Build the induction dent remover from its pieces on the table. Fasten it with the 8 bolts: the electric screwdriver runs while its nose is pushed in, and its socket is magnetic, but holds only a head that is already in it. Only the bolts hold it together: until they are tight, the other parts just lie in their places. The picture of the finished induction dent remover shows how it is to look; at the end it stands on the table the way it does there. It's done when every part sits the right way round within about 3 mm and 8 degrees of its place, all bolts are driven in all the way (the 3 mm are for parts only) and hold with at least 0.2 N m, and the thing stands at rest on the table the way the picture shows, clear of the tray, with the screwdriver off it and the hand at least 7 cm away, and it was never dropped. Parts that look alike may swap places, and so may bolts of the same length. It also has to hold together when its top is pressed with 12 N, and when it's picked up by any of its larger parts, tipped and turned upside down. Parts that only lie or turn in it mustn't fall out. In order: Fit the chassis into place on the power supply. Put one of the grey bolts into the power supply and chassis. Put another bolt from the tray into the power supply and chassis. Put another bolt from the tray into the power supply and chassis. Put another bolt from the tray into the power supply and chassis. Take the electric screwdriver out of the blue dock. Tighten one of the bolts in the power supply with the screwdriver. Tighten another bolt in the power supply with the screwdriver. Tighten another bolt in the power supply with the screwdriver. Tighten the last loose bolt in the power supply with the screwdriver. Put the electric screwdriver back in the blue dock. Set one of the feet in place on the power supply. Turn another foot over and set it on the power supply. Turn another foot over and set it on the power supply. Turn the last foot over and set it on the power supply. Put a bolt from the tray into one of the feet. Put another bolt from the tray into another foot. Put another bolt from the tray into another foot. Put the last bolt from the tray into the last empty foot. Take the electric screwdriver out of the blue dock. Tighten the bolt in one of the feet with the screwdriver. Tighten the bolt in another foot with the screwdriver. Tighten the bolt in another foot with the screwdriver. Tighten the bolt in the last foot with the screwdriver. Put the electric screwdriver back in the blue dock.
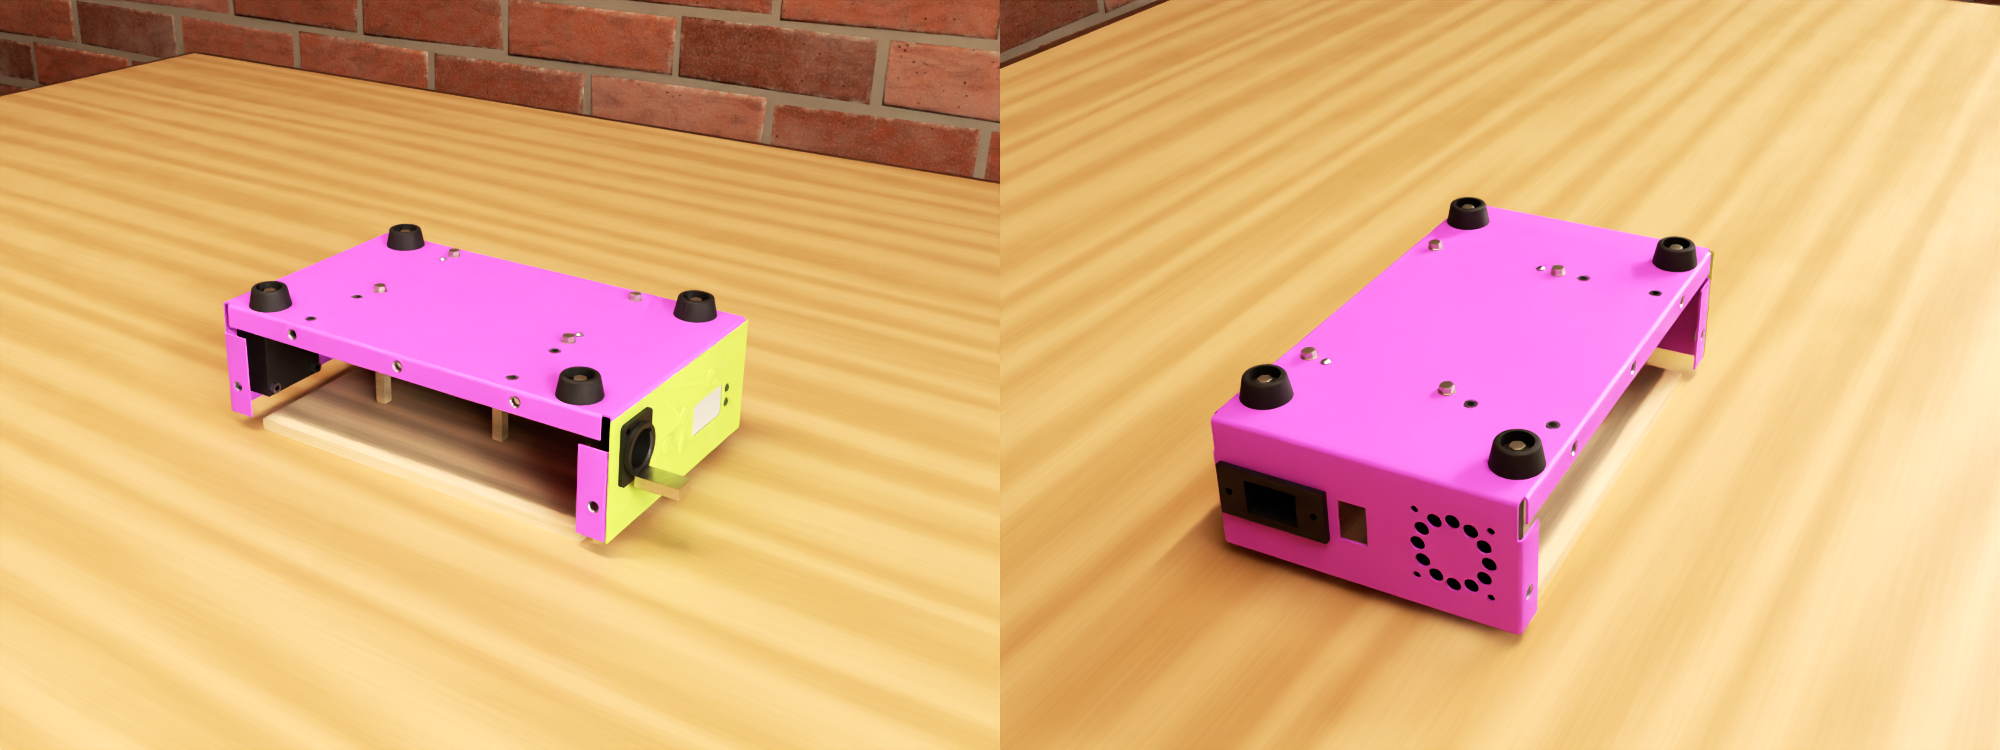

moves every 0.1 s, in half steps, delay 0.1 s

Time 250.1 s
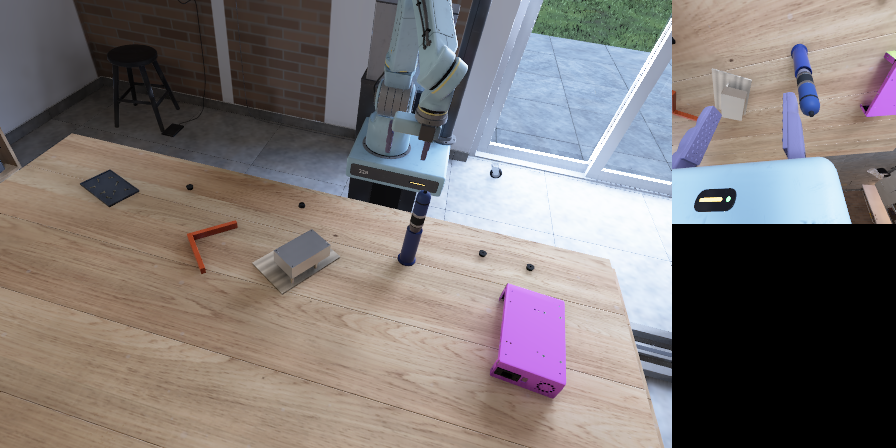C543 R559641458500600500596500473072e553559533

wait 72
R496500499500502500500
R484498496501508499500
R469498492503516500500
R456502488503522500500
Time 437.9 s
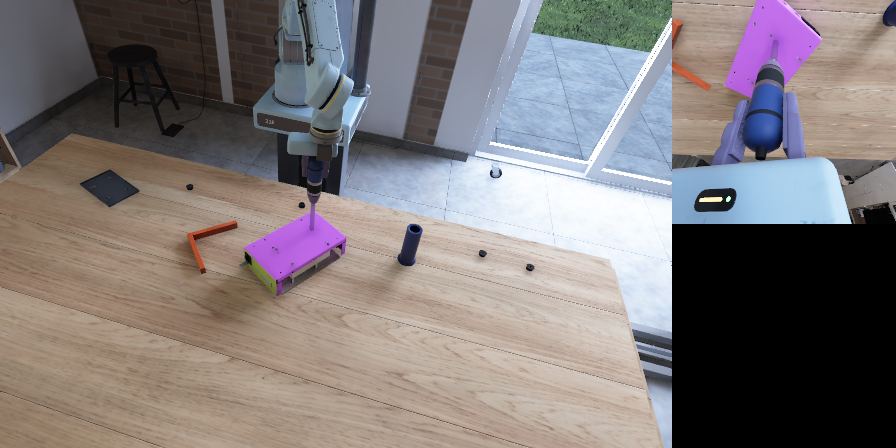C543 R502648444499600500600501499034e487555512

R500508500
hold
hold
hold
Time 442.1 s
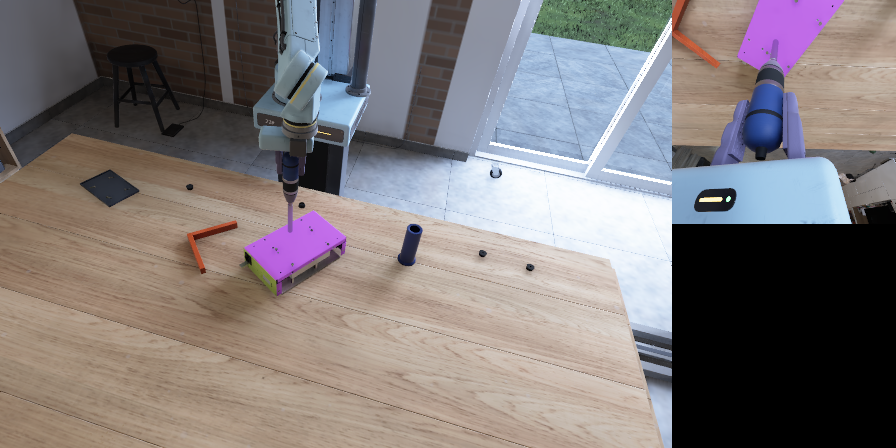C543 R488637431499600500600501499034e480560507

R473502474
R481504482
R486506489
hold
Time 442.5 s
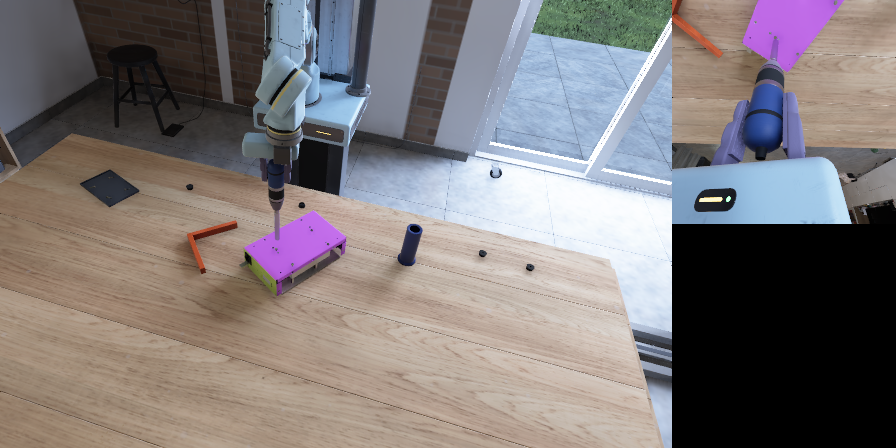C543 R482638425499600500600501499034e477566503

R497500500
hold
hold
R500498500
hold
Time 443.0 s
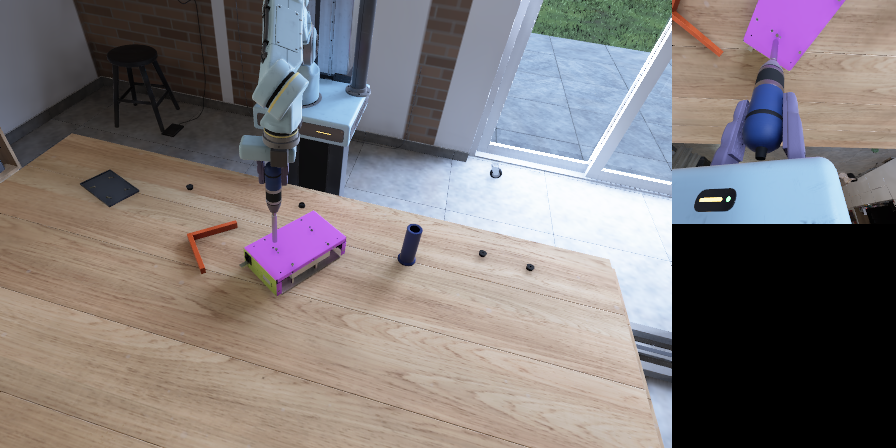C543 R481639424499600500600501499034e477566503

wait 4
R500500500
R501502501
R503506503
R503508503
R501508501
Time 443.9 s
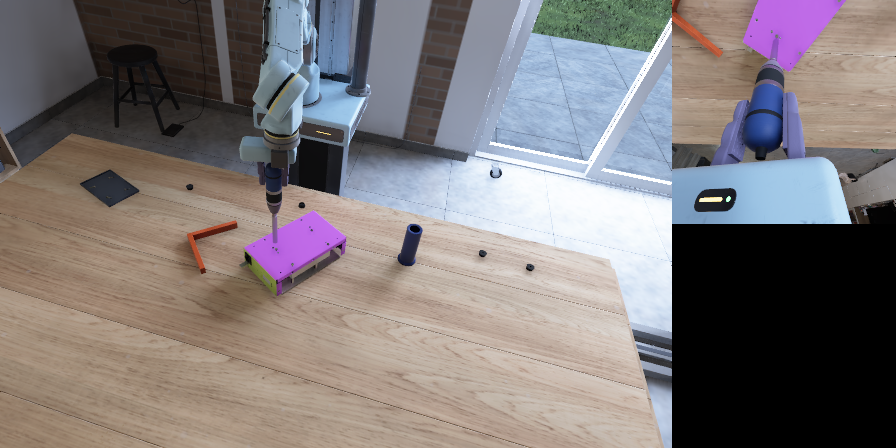C543 R481640425499600500600501499034e477566503

R501508501
R501508501
R501508501
R501508501
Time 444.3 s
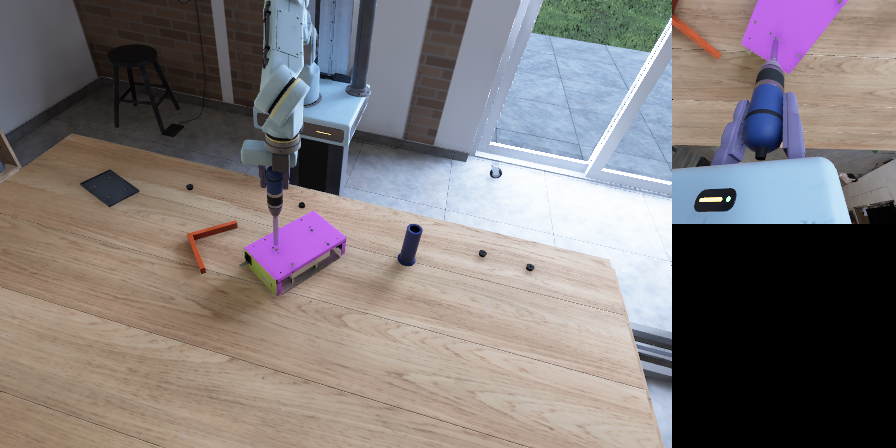C543 R482642425499600500600501499034e477566502

R501508501
R500508500
R500508500
R499508501
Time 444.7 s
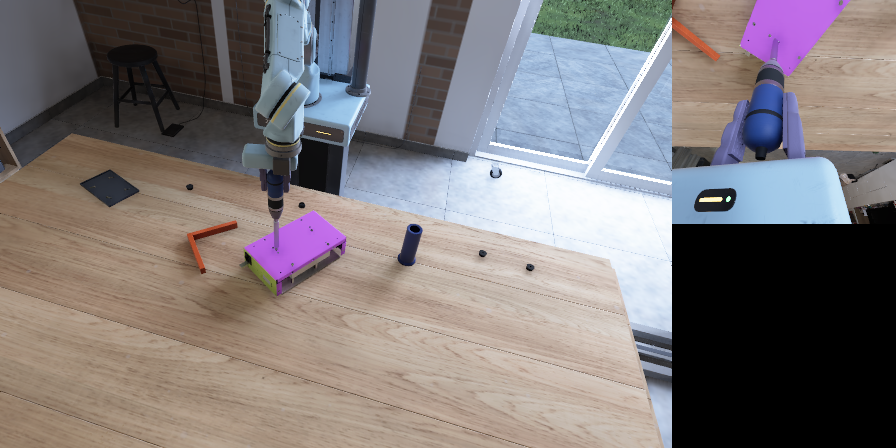C543 R482645425499600500600501499034e477567502

R500506500
R500504500
R500504500
R499508501
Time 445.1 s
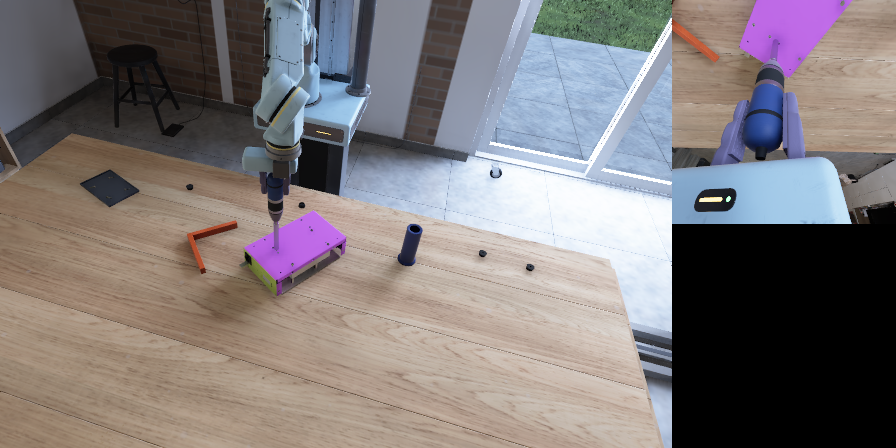C543 R482646425499600500600501499034e477567501

hold
R500508500
R500510500
R500512500
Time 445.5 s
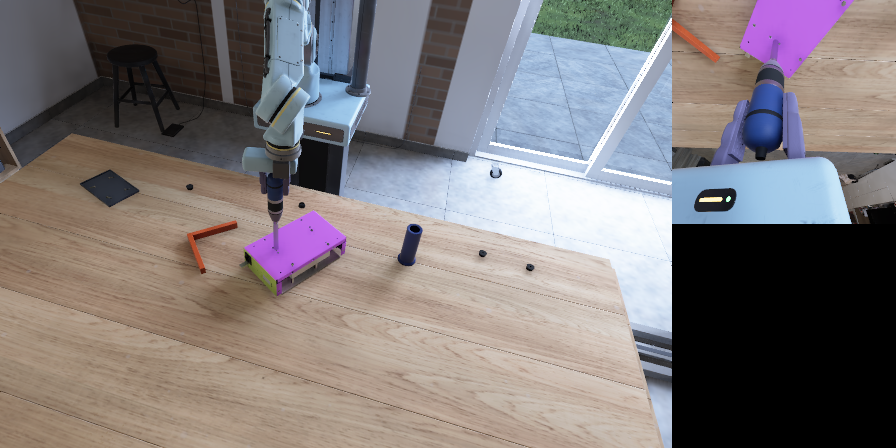C543 R482646425499600500600501499034e477568501

R500512500
R500512500
hold
hold
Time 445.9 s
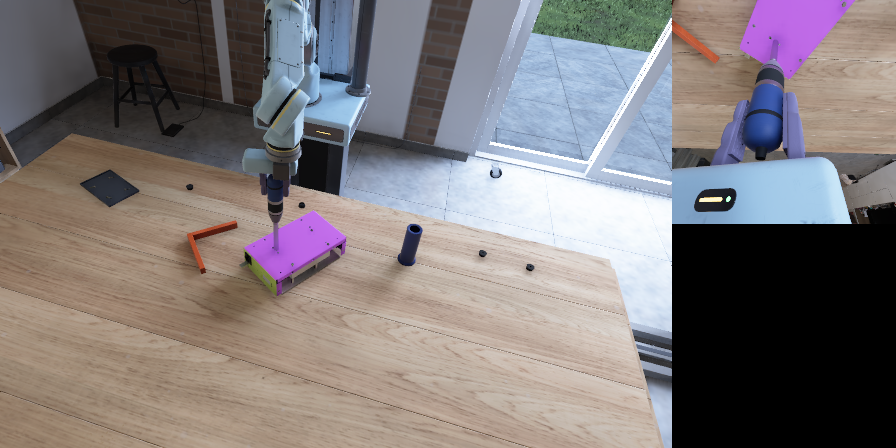C543 R482647425499600500600501499034e477568501

hold
R500508500
hold
R500508500
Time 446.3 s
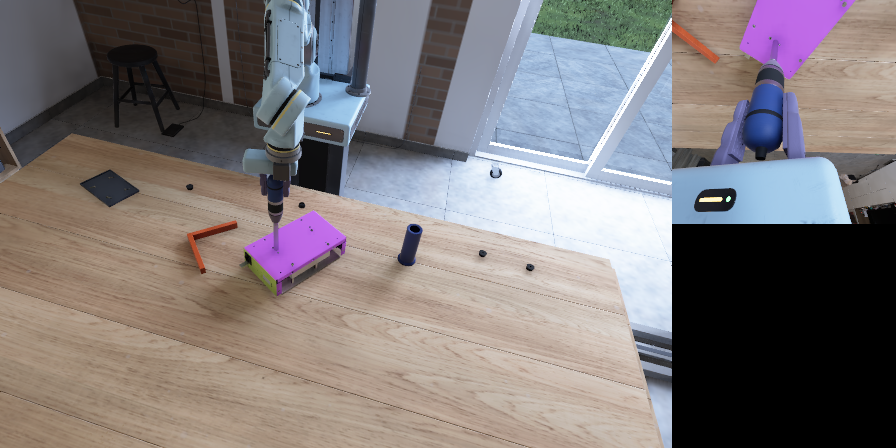C543 R482647425499600500600501499034e477568501

hold
R500510500
hold
hold
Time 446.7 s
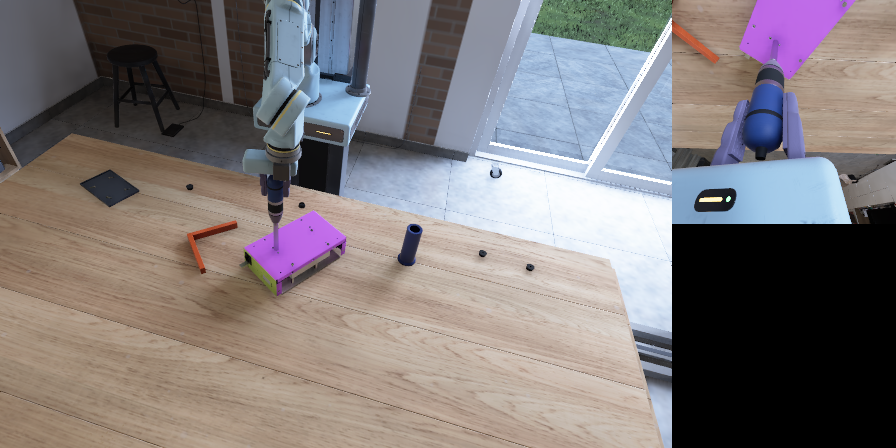C543 R482648425499600500600501499034e477568501

hold
hold
R500510500
hold
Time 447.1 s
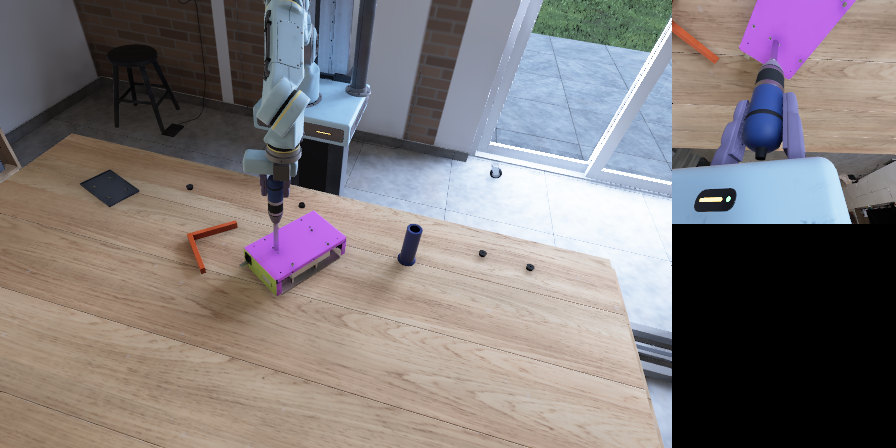C543 R482648425499600500600501499034e477568501

hold
hold
hold
hold
